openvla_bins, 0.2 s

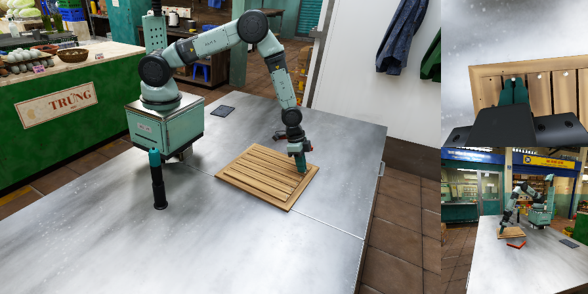R 319 83 1024, 28 89 35, -53 45 -72, 6. Camera 649, 2 -85 -53

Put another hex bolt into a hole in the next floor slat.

128 129 129 128 128 128 0
